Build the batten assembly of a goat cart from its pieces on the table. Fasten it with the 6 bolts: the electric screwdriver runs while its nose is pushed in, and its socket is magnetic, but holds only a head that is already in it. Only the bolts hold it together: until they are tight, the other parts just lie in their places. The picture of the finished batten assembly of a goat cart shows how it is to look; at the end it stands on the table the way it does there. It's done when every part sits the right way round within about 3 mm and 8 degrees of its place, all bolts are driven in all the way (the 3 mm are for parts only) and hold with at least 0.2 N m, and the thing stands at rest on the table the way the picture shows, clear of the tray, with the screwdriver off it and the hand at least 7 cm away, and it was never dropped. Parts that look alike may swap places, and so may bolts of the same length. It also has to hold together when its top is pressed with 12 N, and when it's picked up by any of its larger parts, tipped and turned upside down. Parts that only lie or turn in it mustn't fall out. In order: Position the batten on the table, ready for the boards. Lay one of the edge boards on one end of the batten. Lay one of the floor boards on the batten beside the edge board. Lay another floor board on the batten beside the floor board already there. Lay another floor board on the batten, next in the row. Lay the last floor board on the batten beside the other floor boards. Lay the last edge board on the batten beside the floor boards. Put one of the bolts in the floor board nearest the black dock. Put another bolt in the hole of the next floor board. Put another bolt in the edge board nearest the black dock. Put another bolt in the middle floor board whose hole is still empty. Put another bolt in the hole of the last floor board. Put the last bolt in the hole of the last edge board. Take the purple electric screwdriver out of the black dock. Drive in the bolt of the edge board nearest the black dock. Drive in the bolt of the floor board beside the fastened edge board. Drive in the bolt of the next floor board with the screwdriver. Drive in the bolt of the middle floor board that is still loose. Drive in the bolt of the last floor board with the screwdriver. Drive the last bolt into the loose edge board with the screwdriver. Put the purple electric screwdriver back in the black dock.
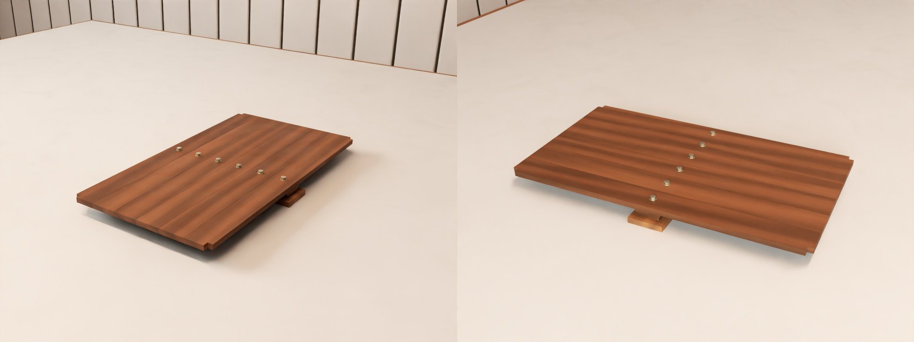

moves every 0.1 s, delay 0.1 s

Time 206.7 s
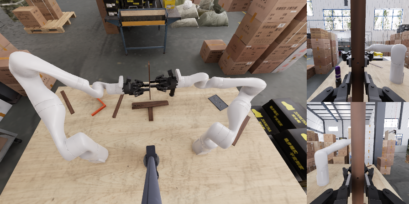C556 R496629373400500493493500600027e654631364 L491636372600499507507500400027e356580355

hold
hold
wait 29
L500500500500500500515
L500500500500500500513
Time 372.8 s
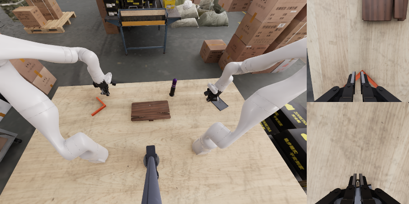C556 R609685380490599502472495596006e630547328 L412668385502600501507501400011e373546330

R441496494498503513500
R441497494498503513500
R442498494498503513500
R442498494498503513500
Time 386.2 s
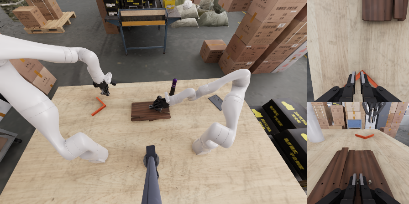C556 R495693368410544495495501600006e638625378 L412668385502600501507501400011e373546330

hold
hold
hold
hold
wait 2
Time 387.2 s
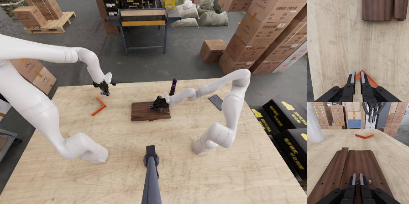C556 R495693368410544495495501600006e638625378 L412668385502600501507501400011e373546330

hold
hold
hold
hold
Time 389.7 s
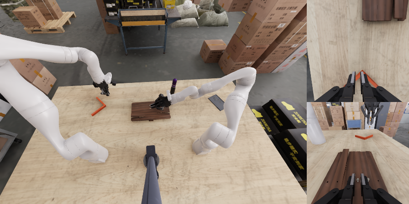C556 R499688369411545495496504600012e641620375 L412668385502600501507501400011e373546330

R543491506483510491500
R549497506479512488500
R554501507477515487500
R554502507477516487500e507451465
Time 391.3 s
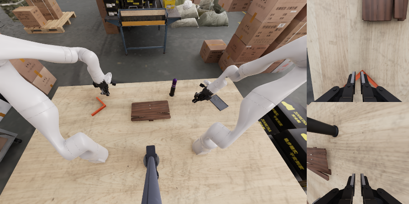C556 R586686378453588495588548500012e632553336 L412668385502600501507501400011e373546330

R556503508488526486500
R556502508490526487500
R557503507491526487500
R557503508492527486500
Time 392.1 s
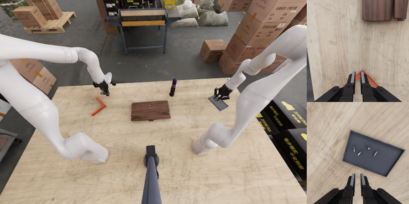C556 R632688383482598496568509427012e621549342 L412668385502600501507501400011e373546330

R538509506498519490500
R528512504499514493500
R515515502499508496500
R506513502
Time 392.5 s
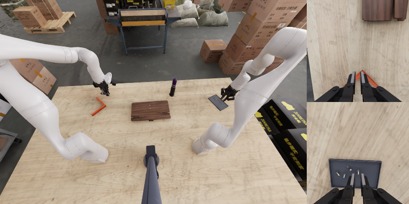C556 R646692385492600496547500412012e620553347 L412668385502600501507501400011e373546330

R501511501
R500508500500500499500
hold
hold
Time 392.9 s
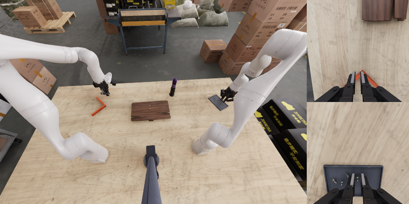C556 R647696385494600496546499411012e621555350 L412668385502600501507501400011e373546330

hold
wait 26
R500500500500500500503
R500501501500500500503
R500503501500499500503
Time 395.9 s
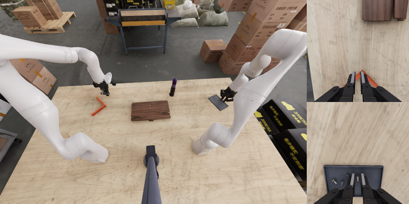C556 R647696385494600496546499411012e621555350 L412668385502600501507501400011e373546330

R500505501500499500497
R500506500
R500505500
R500504499
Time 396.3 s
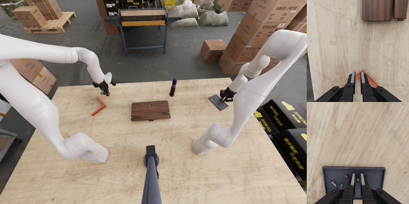C556 R647698385494600495547499411011e621556351 L412668385502600501507501400011e373546330

R500502500
R500501500500500500489
hold
hold
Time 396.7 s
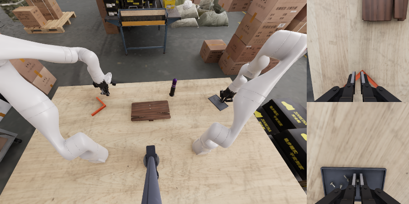C556 R647698385494600495547499411006e622557351 L412668385502600501507501400011e373546330

hold
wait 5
Re496500503
hold
hold
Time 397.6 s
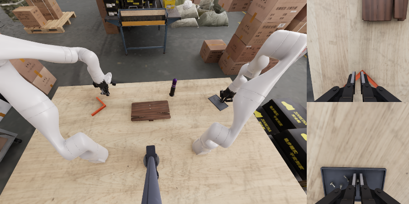C556 R647698385494600495547499412006e621557352 L412668385502600501507501400011e373546330

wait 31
R500499500
R500496500
R499491500
R496484500501499501500
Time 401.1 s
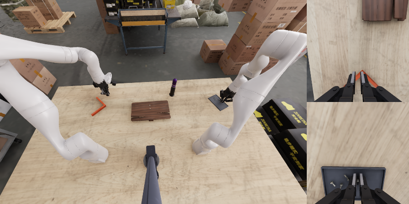C556 R647697385494600496546499411006e620556351 L412668385502600501507501400011e373546330

R489480500501495504500
R478477500502490507500
R467479499503485511500
R454484499505479515500
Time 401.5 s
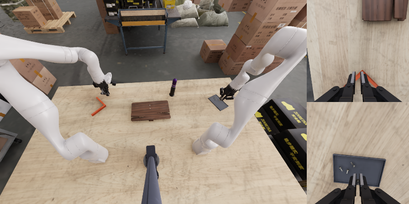C556 R639688385486599497558506419006e619551345 L412668385502600501507501400011e373546330

R447490499507476517500
R442493499509475518500
R442494499511475517500
R441495498512475517500
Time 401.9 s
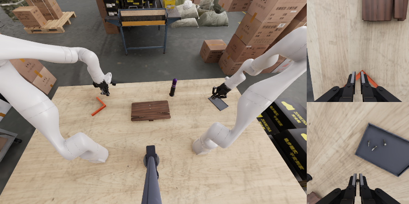C556 R616684385464593500578530446006e625550338 L412668385502600501507501400011e373546330

R441495497514475517500
R441496497515476516500
R441497498516477515500
R441497498517478513500
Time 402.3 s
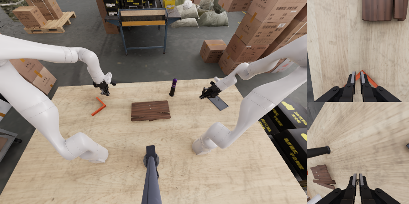C556 R592683384445583502582555484006e633554336 L412668385502600501507501400011e373546330

R442497497518479512500
R442497497519480511500
R442497498520480510500
R443497497521481509500
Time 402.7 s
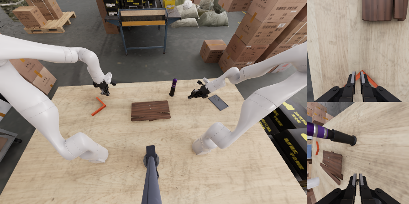C556 R571682383433574504574565519006e639559336 L412668385502600501507501400011e373546330

R442498497521481507500
R442499498521482506500
R442499499521482505500
R442499498522483504500
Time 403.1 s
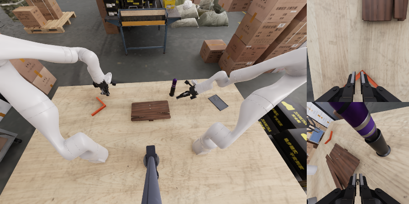C556 R547681383425566505557560556006e646569342 L412668385502600501507501400011e373546330

R441499498522483503500
R442500498522483503500
R443501499522483502500
R442502498523484501500
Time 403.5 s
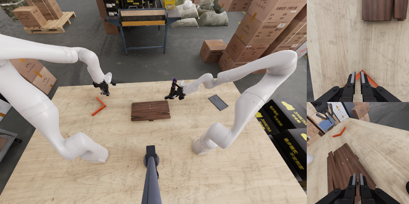C556 R520681383421561505534536587006e642584360 L412668385502600501507501400011e373546330

R443503498522485500500
R447505498521486500500
R454507499518487500500
R466512499513490500500
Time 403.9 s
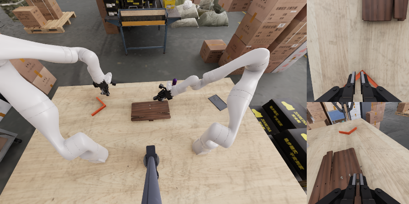C556 R501683383420560506516511598006e631588372 L412668385501600501507501400011e373546330

R478515500509494500500
R490516500
R496514500
R500511500
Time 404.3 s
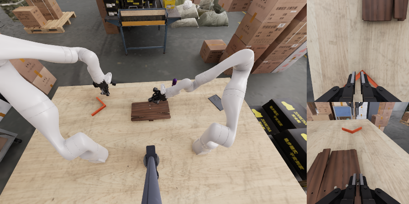C556 R493688383420559507509500600006e621594380 L412668385502600501507501400011e373546330

R500507500
hold
R500501500
hold
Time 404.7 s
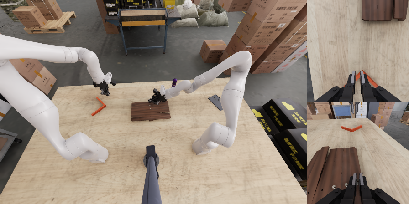C556 R493691383420559507509501600006e621598382 L412668385502600501507501400011e373546330

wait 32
R500502500
R499504500
R499504500
R499503500
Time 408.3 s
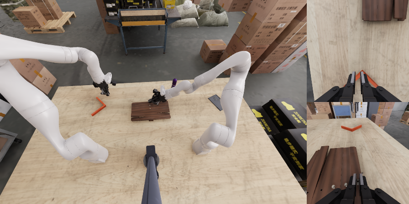C556 R493692383420559507509501600006e621598382 L412668385502600501507501400011e373546330

R500502500501500503500
R501502499501500506500
R502502500501500510500
R503502500500499512500
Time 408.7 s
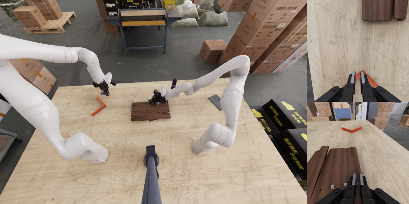C556 R493692383417555508509500600006e625605382 L412668385502600501507501400011e373546330

R503503500500499512500
R502503500500500507500
hold
hold
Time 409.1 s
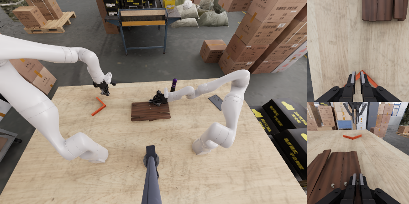C556 R494693383410543507508501600006e638627378 L412668385502600501507501400011e373546330

hold
R500502500500500500500
hold
hold
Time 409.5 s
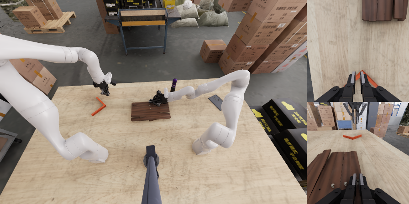C556 R494693383410542507508500600006e638627378 L412668385502600501507501400011e373546330

hold
hold
hold
hold
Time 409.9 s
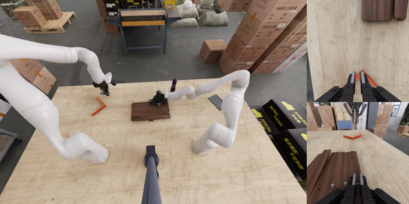C556 R494693383410542507508500600006e638627378 L412668385502600501507501400011e373546330

hold
hold
hold
hold
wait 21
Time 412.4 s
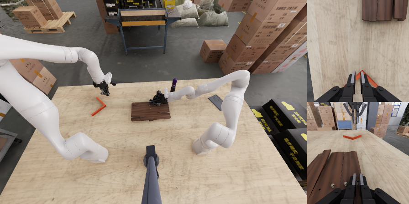C556 R494693383410542507508500600006e638627378 L412668385502600501507501400011e373546330

hold
hold
hold
hold
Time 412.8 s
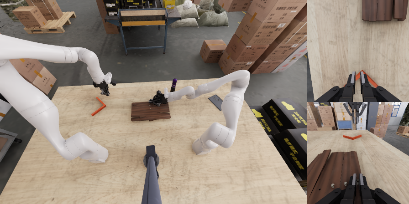C556 R494693383410542507508500600006e638627378 L412668385502600501507501400011e373546330

hold
hold
hold
hold
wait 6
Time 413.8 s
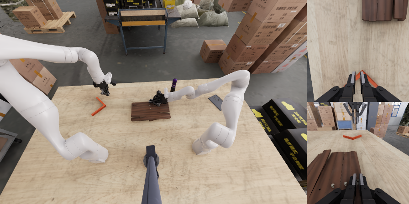C556 R494693383410542507508500600006e638627378 L412668385502600501507501400011e373546330

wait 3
R500502500500500499514
R500502500500500499506
hold
R500500500
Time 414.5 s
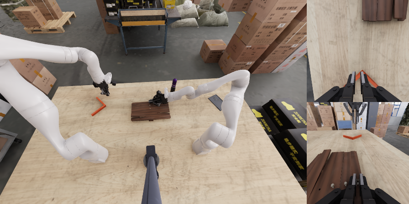C556 R494693383410543507508501600014e638627378 L412668385502600501507501400011e373546330

hold
R501497500
R503495499
R507489499498501500500
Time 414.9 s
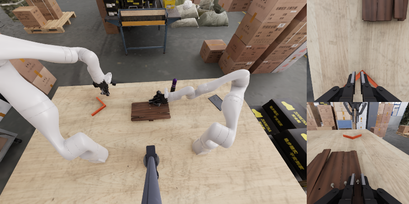C556 R494693382410543507508500600012e637626378 L412668385502600501507501400011e373546330

R511485498496502499503
R517483496491505498503
R523485494485508497503
R530490492478512496495
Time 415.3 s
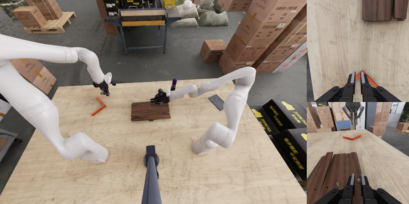C556 R498688381411545508512507599016e641618375 L412668385502600501507501400011e373546330

R534495491473515495500
R536500489470517494500
R536501489470519494500
R536501490470520494500
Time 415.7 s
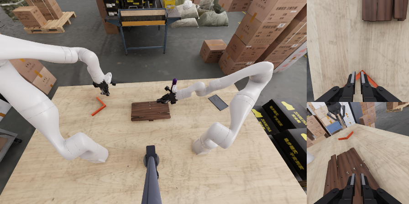C556 R512685377416553508533540586011e647602365 L412668385502600501507501400011e373546330

R537502490470521494500
R537502491471522494500
R536502491472522494500e496459473
R536501493473523494500
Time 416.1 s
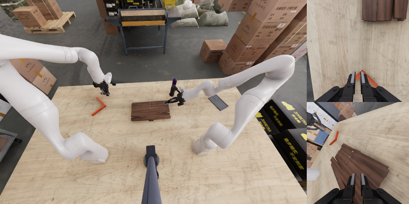C556 R529685372424564507561567542011e648581351 L412668385502600501507501400011e373546330

R538502492472525493500
R538502493473526493500
R536501494475525494500
R537501496476526494500
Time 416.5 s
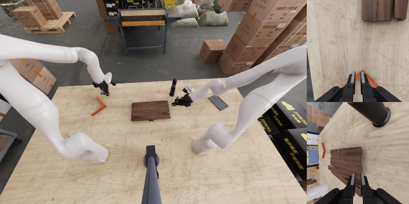C556 R542685369431572507572569497011e643568343 L412668385502600501507501400011e373546330

R537501497477527493500
R536502498478527493500
R535502499478527494500
R534502500480527494500
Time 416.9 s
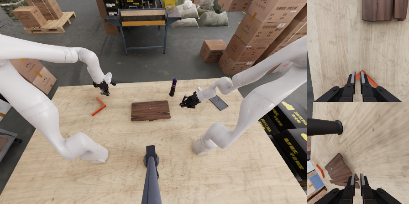C556 R559686367441580507563552442011e628550335 L412668385502600501507501400011e373546330

R533501501482526494500
R531502502483525494500
R530502503484525495500
R529502502485524495500
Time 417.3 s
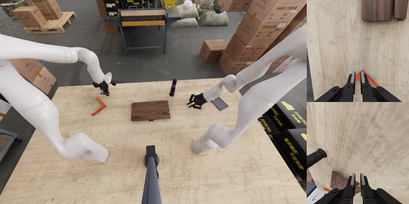C556 R571686367448585507541532414011e619545334 L412668385502600501507501400011e373546330

R530501503486524495500
R529502504487524495500
R529502506488525494500
R528502505488525495500
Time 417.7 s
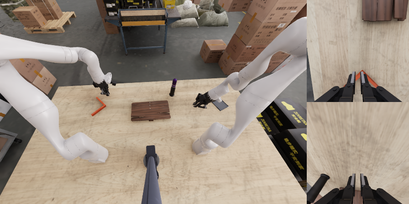C556 R583686369456589506508511401011e612542335 L412668385502600501507501400011e373546330

R528501506489525495500
R528501506489525495500
R528501507490525495500
R529501507491526495500
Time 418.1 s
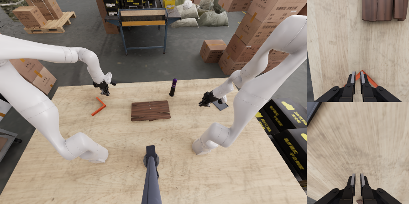C556 R595687371464593506471495404011e606541338 L412668385502600501507501400011e373546330

R528501508491527495500
R527501508491528495500e484503514
R530502510492529495500e477506520
R533502511492531494500e472510527
